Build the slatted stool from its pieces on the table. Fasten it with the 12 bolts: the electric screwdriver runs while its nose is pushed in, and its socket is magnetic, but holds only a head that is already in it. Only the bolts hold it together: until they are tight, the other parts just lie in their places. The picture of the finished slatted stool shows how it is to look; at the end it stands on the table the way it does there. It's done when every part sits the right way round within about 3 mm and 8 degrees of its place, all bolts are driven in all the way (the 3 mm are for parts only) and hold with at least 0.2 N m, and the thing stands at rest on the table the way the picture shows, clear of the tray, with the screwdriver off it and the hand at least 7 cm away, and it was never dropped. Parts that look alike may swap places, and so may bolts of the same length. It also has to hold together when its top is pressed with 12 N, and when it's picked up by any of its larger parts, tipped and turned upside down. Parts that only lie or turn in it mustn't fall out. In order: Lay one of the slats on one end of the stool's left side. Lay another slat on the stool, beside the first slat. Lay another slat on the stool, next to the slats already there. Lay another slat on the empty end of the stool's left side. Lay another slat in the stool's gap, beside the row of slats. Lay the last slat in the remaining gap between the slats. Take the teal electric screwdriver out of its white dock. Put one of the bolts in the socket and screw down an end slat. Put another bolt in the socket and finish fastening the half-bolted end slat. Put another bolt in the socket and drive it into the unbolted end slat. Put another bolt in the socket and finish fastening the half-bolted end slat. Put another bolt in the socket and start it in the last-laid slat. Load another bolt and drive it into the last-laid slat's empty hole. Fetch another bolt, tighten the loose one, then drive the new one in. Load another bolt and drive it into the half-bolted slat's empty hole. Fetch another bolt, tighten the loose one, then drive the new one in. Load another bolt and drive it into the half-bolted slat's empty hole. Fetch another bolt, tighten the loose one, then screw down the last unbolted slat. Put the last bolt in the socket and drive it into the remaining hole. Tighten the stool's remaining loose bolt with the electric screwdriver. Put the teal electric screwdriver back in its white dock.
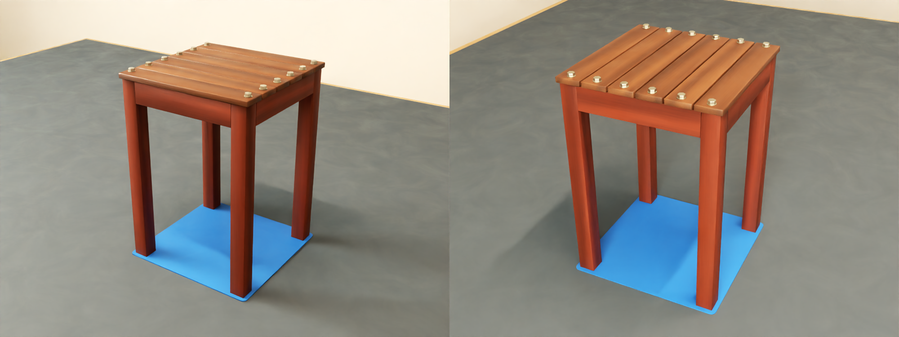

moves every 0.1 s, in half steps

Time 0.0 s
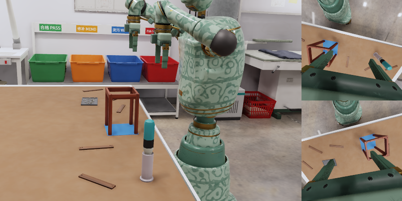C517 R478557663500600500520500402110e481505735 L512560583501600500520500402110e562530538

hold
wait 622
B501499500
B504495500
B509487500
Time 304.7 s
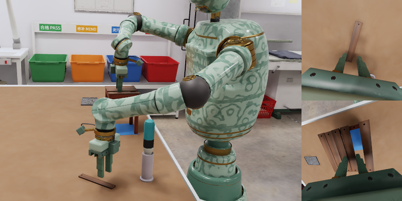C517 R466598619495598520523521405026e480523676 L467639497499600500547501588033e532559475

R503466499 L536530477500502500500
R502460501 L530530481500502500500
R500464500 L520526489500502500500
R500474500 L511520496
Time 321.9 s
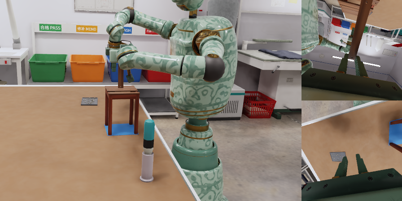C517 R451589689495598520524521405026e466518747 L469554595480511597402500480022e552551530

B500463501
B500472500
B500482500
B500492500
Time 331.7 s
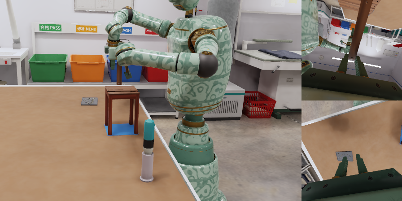C517 R449589701494598520524521405026e464518759 L467555607481514597402497481022e549551543

L516536514459514528500
L521548516444518536500
L525554518435526541500
L526554516431532541500
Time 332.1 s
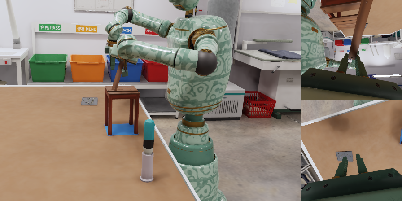C517 R449589701494598520524521405026e464518759 L471564610486544589405470500022e548548543

L526554516430538539500
L526554516432542535500
L527554512434548530500
L528552510437554524500
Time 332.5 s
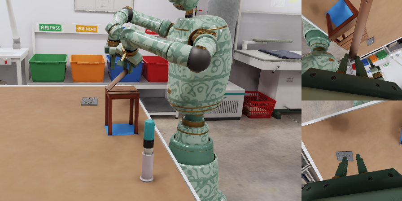C517 R449589701494598520524521405026e464518759 L476575614493579561422458546022e541546544

L526550510437558518500
L525548509439560514500
L525546509441558509500e425468530
L524540506448554503500
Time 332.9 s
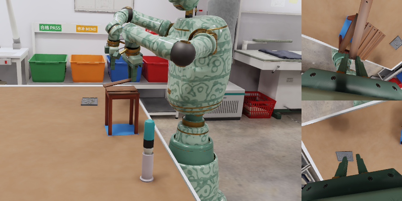C517 R449589701494598520524521405026e464518759 L481585616502597523455480587022e527541549

L518526504461542500500
L512514503474528499500
L508508501487514501500
hold
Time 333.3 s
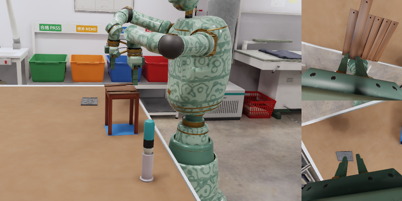C517 R449589701494598520524521405026e463518759 L484590617504600501476500597022e518537553

hold
hold
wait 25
L502500501
L505506502
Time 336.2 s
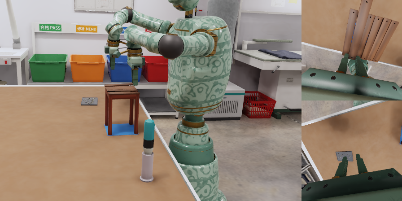C517 R449589701494598520524521405026e464518759 L484590617504600501476500597022e518537553

L509514504
L515520505498500499500
L517522506
L513522506
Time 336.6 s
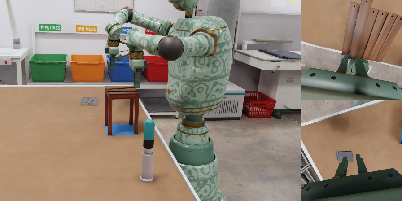C517 R449589701494598520524521405026e464518759 L486594618504600500476501597022e518539553

L509520504
L505514502
L502508501
L500506500
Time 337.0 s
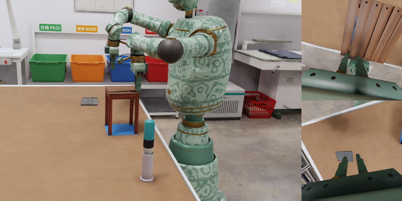C517 R449589701494598520524521405026e464518759 L487597618505600500476501597022e518541553

hold
hold
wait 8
L503500499
hold
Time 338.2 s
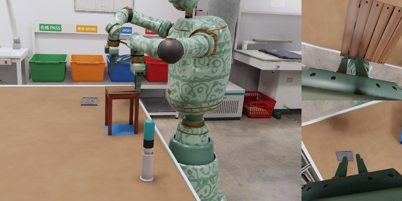C517 R449589701494598520524521405026e464518759 L487597618504600500476501597022e518541553

L501500498
hold
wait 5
L502500501500500500514
L502500501500500500505
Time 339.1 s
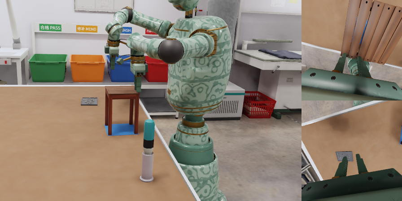C517 R449589701494598520524521405026e464518759 L487598618504600500476501597036e519541553

hold
hold
hold
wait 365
R499500502500500500497
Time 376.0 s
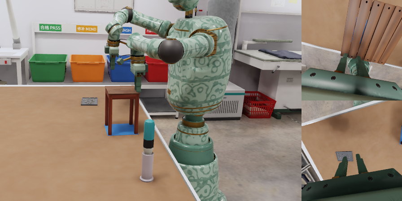C517 R449589701494598520524521405024e464518759 L487598618504600500476501597027e519541553

R493510506499504502496 L500498500
R483522512498510504500 L500494500
R468540523495520506497 L499484502
R455554532494528508500 L500474500500498500510
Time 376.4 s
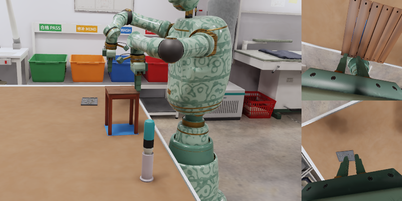C517 R444595704494598519514519403019e463521761 L487596618504600500476501597027e518541553

R449568541493530510497 L502462490500494500500
R446574542493532510500 L504458471500490500520
R444574541493534510497 L508468442498480499500
R443572538492534512500 L512482420497470501505
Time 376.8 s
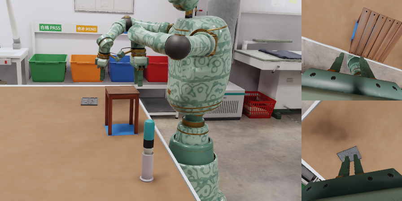C517 R432611713491598516489515402013e463532767 L488588610504600500466501594052e524537550

R443572538491534511497 L515490404497464501500
R443572540491534511500 L516492396497460501500
R442574542491532509497 L518496392497460501500
R442574542491532509500 L516498391497460501500
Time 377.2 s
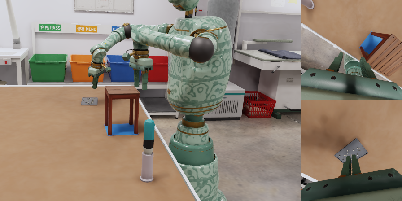C517 R420626721489599513465508406005e464542769 L492587588503600500441502581052e544538543

R444570543491532509505 L516500391497458501500
R449562541491530509500 L516498391497458501500
R461548528492524507500 L514498390497458501500
R475532517495516506500 L512496391497460501500
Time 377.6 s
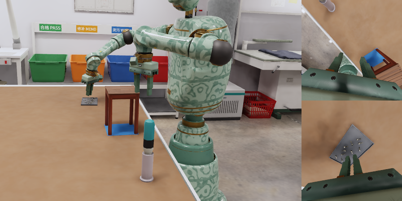C517 R411638728486599510448501415010e464552769 L495587565502600501419501559052e561539541

R488514508 L513498389497460501500
L515498388497458501500
L517498389497458501500
L515498388496460500500
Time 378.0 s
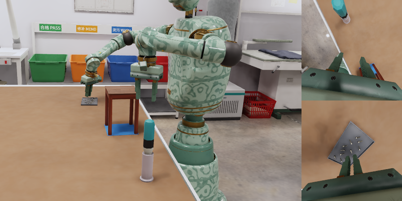C517 R410639729485598510446500416010e465553769 L498586542501600501406501533052e569540542

R500500500 L513498389497460501500
L513500389497458501500
L514500392497460501500
L512500400497464501500
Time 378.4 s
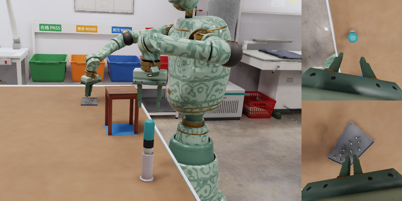C517 R410640729485598510446500416010e465553769 L501586519501600501400501505052e569540542

L509498423497472501500
L509500447497482501500
L505500474497490501500
hold
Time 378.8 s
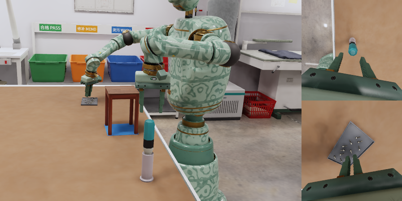C517 R410640729485598510446500416010e465553769 L502586510500600500400500493052e567540541

L500498500498500499500
hold
hold
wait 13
L501502498
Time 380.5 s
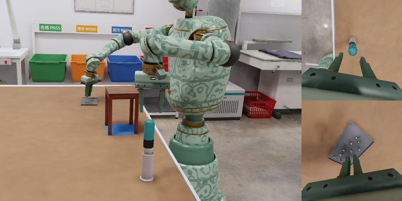C517 R410640729485598510446500416010e465553769 L502586510500600499400500493052e567540541

L501508498
L501520498
L500536496500498500500
L501550494
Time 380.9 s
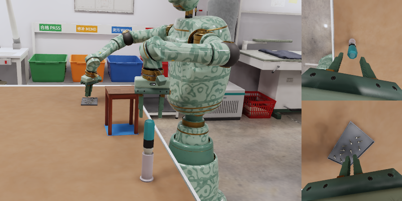C517 R410640729485598510446500416010e465553769 L502592509501600499400501492052e567540541

L500558496
L499560497
L502560501
L503556503
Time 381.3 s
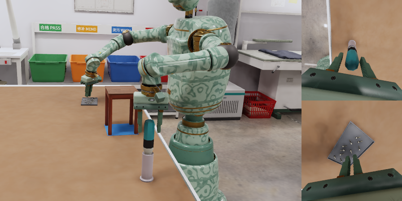C517 R410640729485598510446500416010e465553769 L502605509501600499400501492052e566542541

L501546503
L500534500e496496500
L500520500
L502508501
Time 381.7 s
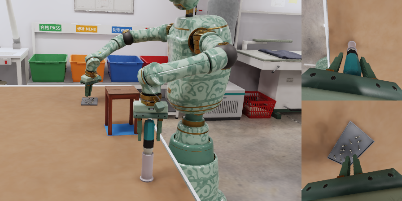C517 R410639729485598510446500416010e465553768 L502611509500600499400500492052e565542541

L502504501
hold
L500498500500500500488
L502498501
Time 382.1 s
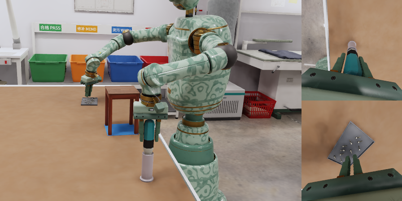C517 R410640729485598510446500416010e465553768 L502612509501600499400500492040e565542541

hold
L502500501500500500460
hold
hold
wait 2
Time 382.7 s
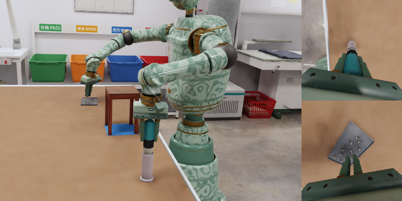C517 R410640729485598510446500416010e465553768 L501612509500600499400500492034e565542541

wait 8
L502496501
L503490499
L502474501
L502454501
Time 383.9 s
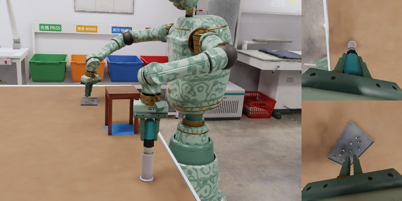C517 R410640729485598510446500416010e465553768 L502610509501600500400501492034e565542541

L499432502
L497420501
L498412499
L501408498
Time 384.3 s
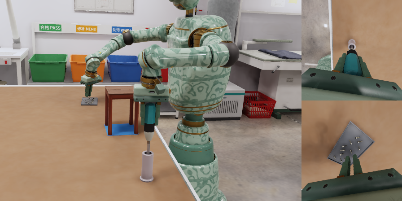C517 R410640729485598510446500416010e465553768 L501595509501600499400501492034e566540541

L503408499
L502404501
L502404501
L500404500
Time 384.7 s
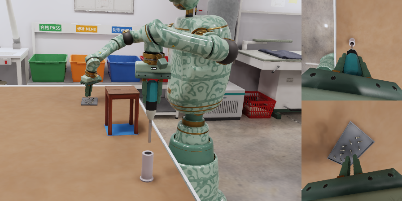C517 R410640729485598510446500416010e465553768 L502575508501600499400501492034e565537541

L500408500
L500414500499500502500
L499428502e481470503
Re501504503 L498446504
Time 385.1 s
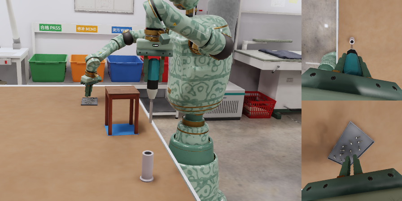C517 R410640729485598510446500416010e465553768 L502559508500600499400500492034e560533541

L501466503e492478503
Re498506505 L499486502
L499490502e502490501
Re498506504
